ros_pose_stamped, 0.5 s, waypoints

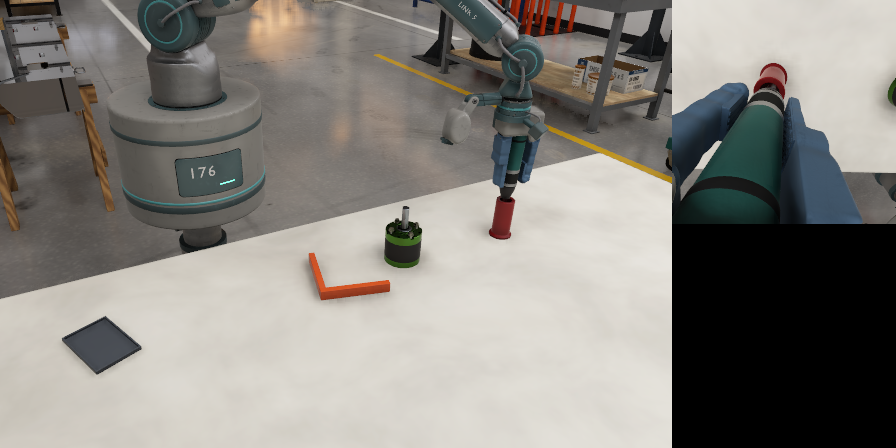R 498 523 135, 0 0 -100, -27 -96 0, 35. Base. Camera 1274 -270 635, -77 40 -50, 46 89 1
pose: {position: {x: 0.4979, y: 0.5232, z: 0.1354}, orientation: {x: 0.991, y: -0.134, z: 0.000, w: 0.000}}
gripper: {position: 0.0352}
base: {forward: 0.0000, left: 0.0000, turn_left: 0.000}

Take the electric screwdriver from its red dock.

pose: {position: {x: 0.4992, y: 0.5234, z: 0.1991}, orientation: {x: 0.991, y: -0.134, z: 0.001, w: -0.001}}
gripper: {position: 0.0253}
